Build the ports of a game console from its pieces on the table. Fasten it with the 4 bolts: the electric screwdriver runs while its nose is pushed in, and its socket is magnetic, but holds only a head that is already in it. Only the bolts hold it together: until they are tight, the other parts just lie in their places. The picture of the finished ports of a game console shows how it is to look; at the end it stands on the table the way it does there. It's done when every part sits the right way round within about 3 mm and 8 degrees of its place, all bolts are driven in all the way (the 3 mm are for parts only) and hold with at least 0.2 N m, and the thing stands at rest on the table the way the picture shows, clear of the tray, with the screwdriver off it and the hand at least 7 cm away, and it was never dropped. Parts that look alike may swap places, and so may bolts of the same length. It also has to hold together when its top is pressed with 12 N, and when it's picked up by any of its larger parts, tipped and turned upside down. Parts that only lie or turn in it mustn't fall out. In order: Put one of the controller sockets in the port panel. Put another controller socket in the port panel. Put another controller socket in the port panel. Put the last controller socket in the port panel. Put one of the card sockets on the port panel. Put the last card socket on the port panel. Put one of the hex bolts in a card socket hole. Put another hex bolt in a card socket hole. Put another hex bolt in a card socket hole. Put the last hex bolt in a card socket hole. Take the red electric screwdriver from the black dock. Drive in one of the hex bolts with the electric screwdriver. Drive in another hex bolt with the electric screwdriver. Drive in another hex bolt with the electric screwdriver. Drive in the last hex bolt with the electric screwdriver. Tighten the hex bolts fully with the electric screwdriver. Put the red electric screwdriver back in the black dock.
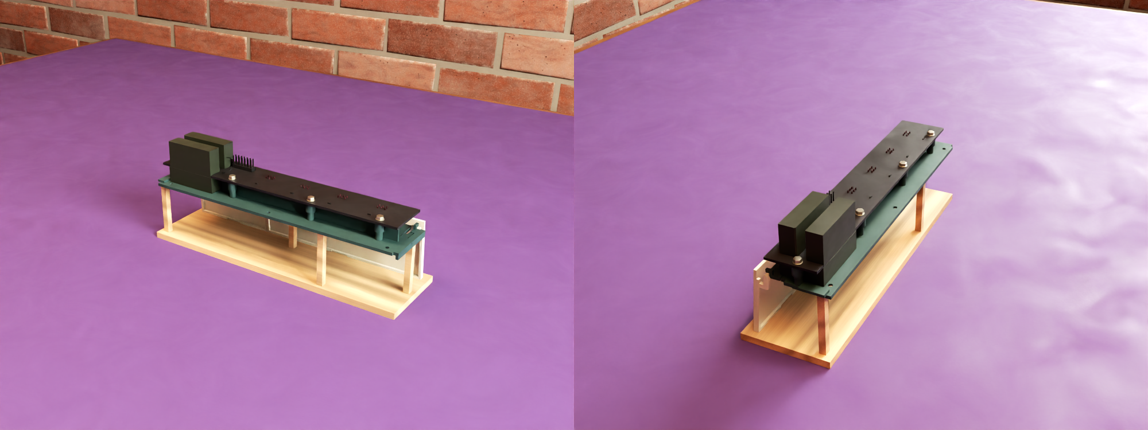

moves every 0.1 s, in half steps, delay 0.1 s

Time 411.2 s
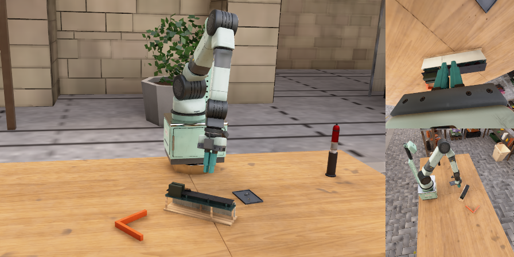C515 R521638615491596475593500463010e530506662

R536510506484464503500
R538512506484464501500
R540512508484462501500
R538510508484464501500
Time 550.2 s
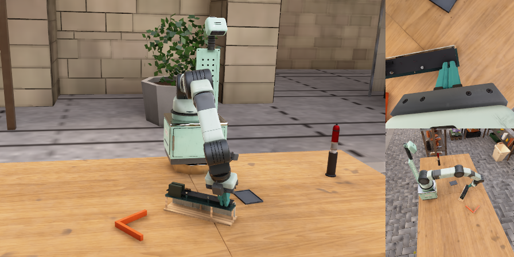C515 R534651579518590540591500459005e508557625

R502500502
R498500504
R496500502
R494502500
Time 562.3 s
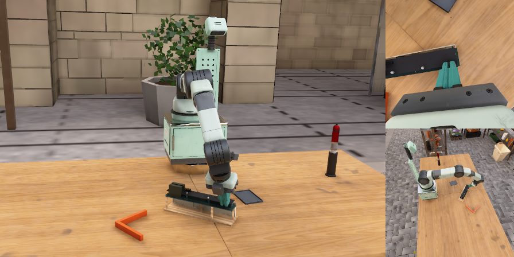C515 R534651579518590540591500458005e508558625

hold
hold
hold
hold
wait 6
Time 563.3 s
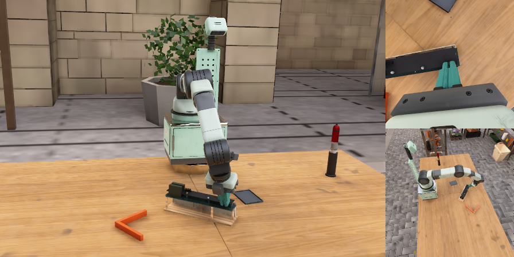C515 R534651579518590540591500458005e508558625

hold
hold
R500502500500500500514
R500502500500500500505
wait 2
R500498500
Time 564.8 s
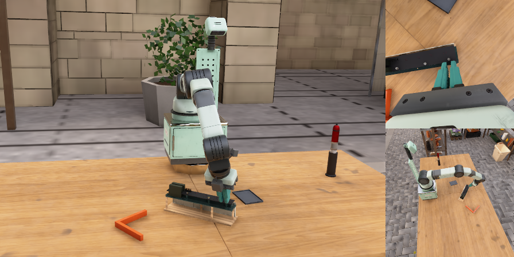C515 R533647577518590540591500458009e508557625

R494486490
R496492494
hold
hold
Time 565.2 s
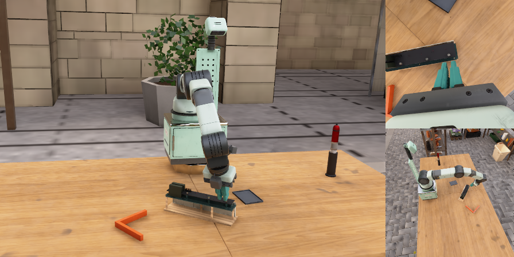C515 R531644574518590540591500458009e508559624

hold
hold
hold
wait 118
R510496504
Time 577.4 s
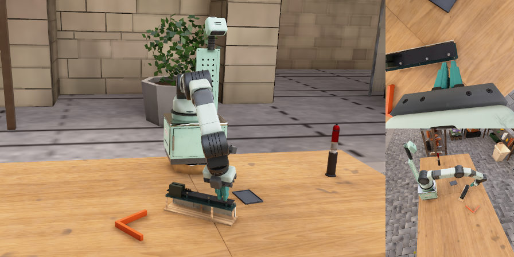C515 R531644574518590540591500458009e508559625

R522492511498498500500
R543486522496498502500
R559480531496498502500
R574474541496496502500
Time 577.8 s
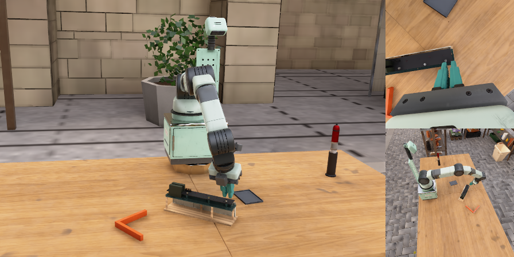C515 R539641579517591539591500459009e512551627

R582470548496496502500
R590466554494496502500
R588468554494496502525e539446532
R592468556494494502500
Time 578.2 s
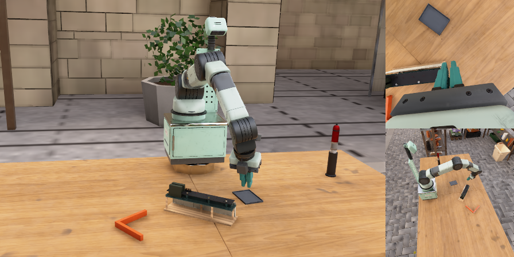C515 R554636588515592536592500462009e518542631

R588468556494494504540
R587468560494494502527
R585470562496496502500
R585472564496496502500
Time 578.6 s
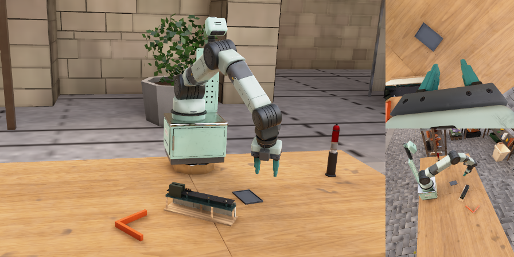C515 R572629599512594533594500466052e527532638

R581472562494496502500
R583474564494496502500
R585476566494496502500
R585474568496494502500
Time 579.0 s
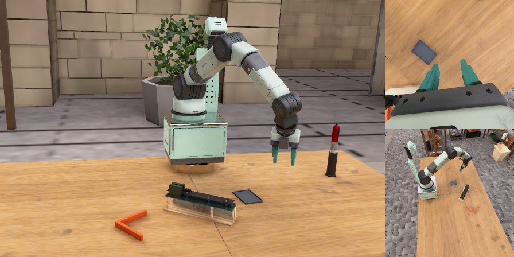C515 R590624612510595529595500468052e537526647

R585472570494494502500
R579476568494496502500
R579482572494496502500
R575484572496496502500
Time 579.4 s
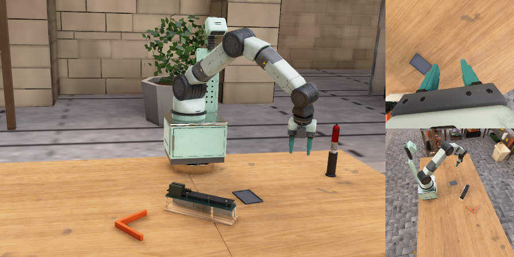C515 R607619627507596525596500471052e546522656

R573480573494496500500
R575480577494496500500
R574482579494496502500
R576484584496494502500
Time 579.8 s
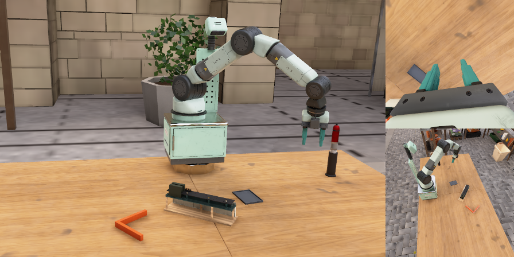C515 R622615642506597522597500474052e554521665

R574482587496494502500
R570484591494496500500
R566486593494496500500
R562488589494496502500
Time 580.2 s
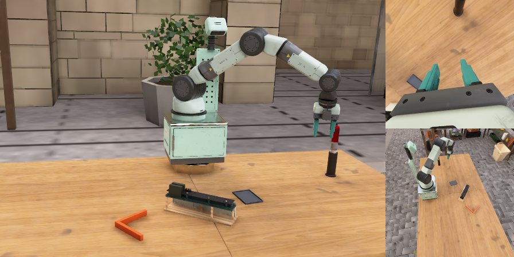C515 R639611663504598518598500478052e565522678

R562490589494496502500
R560490587494496500500
R562488591494494500500
R558490591494494500500
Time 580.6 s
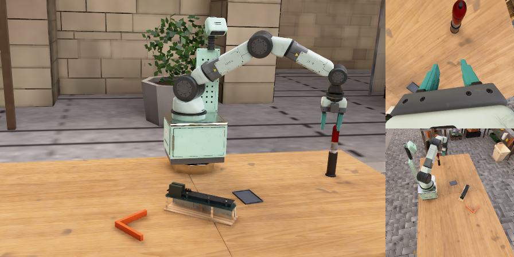C515 R651609681503599513598500481052e573526689

R556494597494496502500
R548494586494496502500
R543496576
R530498551498498500500
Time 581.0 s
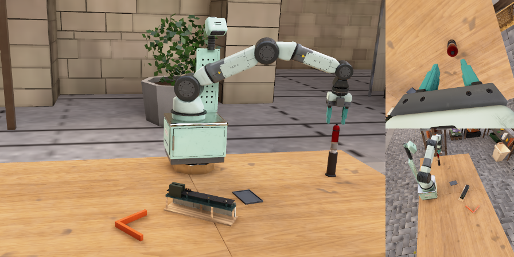C515 R661607697501600510599500484052e579532698

R518500535498498500500
R509500518
hold
hold
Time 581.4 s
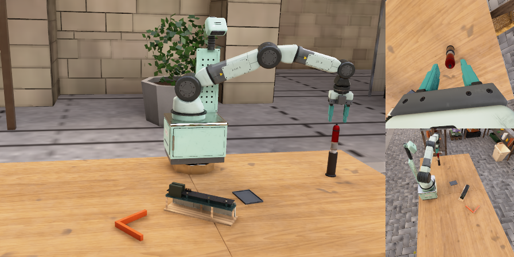C515 R664607704501600508599500485052e583537703

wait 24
R500502500
R500510500
R500522502
R500536502
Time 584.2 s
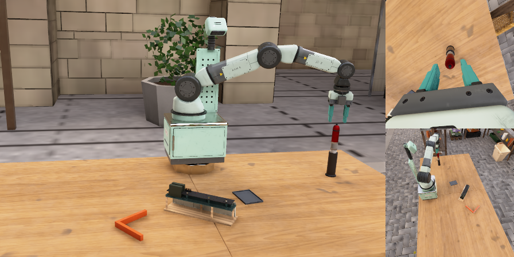C515 R664608704501600509599500485052e583537703

R500546502
R500554500
R500556500
R500552498
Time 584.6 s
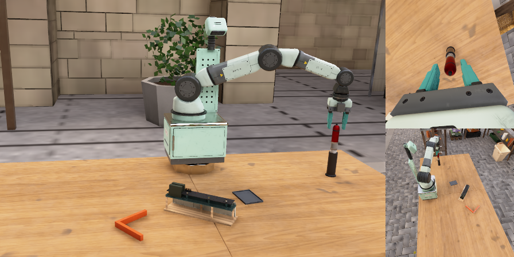C515 R664617704501600509599500485052e584540703

R498542498
R498532498
R500520498
R500514500
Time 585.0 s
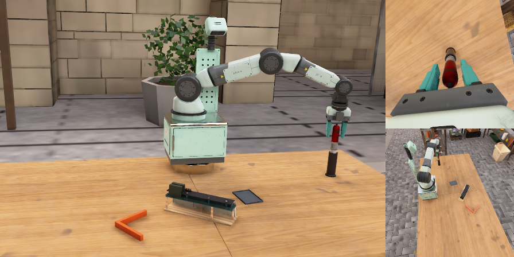C515 R664627704501600509599500485052e585544703

R500508500
hold
hold
R500500500500500500460
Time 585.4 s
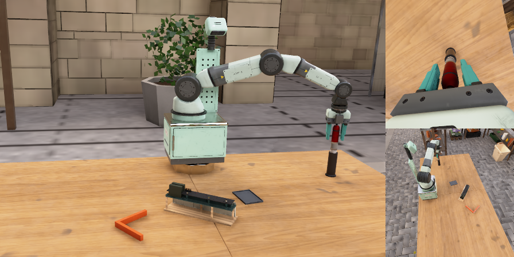C515 R664628704501600509599500485052e586544703

R500500500500500500460
R500500500500500500460
R500500500500500500468
hold
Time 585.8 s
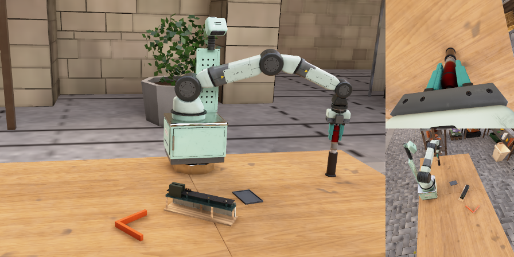C515 R664628704501600509599500485030e586544703

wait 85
R500496502
R500492502
R502478502
R502464500
R502442498
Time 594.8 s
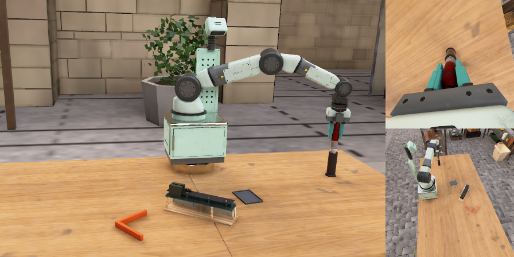C515 R664624704501600509599500485030e585543703

R502424496
R504410498
R502408502
R496412498
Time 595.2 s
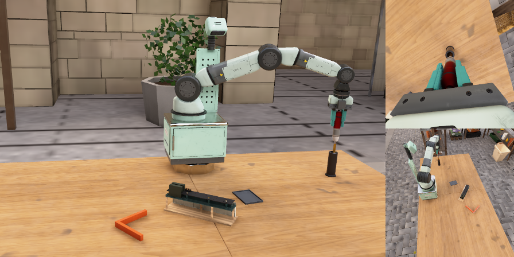C515 R665610704501600509599500485030e584539703

R489416485
R477426467500502500500
R466434450
R455442434500504500500e456440460
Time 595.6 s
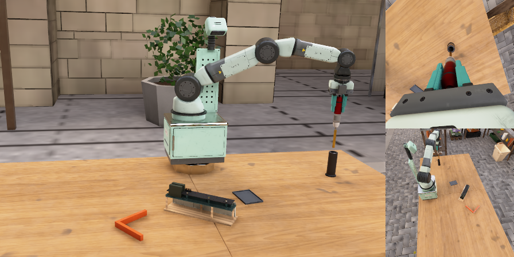C515 R661594700501600509599500485030e580532703

R445448425500504500500
R440456419500504500500
R436462419500504500500
R432466417
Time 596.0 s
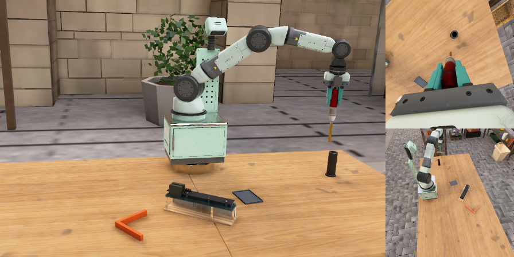C515 R650584684502600509598500482030e570520695

R430466421500504502500
R426468421500504502500
R423472422500504500500
R421478422500504500500
